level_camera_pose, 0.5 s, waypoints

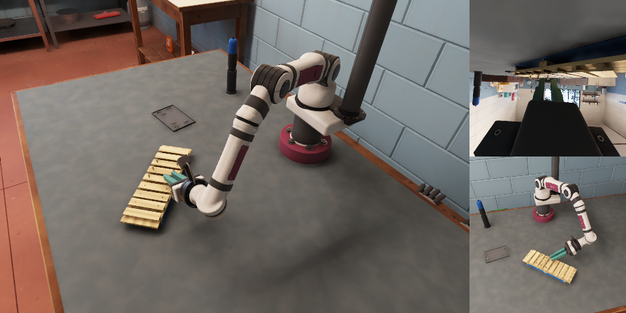R -152 631 633, -52 42 74, -83 -4 -55, 12. Camera 685, 3 66 75, 100 -4 0
R462658408448542574417496445012

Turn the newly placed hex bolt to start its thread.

R462658409471586542417499445018
